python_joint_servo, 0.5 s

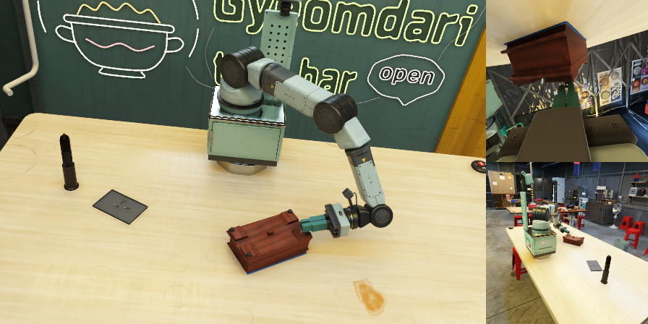R joints -49 83 0 62 -53 102 -28, 425 197 864, 20 -97 -16, 98 20 0, 6. Camera 1511 -35 1917, -79 2 -61, -4 99 9
arm.servo_j([-0.863, 1.457, -0.003, 1.076, -0.923, 1.781, -0.481])
arm.gripper.move(0.006)

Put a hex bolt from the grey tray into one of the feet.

arm.servo_j([-0.863, 1.469, -0.003, 1.064, -0.923, 1.781, -0.482])
arm.gripper.move(0.000)
